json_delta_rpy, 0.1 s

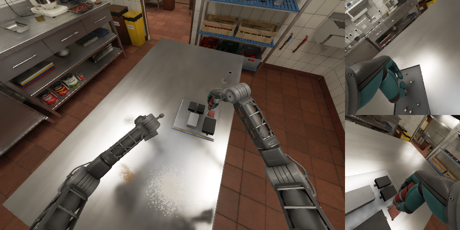R 655 -238 910, -4 1 -100, 98 20 -4, 27, tips 15 24 124, 23 66 125, 6 67 125, -10 43 55. L 562 181 794, 1 1 -100, -62 -79 -2, 2, tips 17 -35 106, 18 -59 108, 6 -43 74, -10 -40 66. Base. Head 0 58. Camera 228 0 1477, 52 0 -85, 0 -100 0

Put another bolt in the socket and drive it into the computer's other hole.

{"right": {"grip": 0.13}, "left": {"grip": 0.01}}
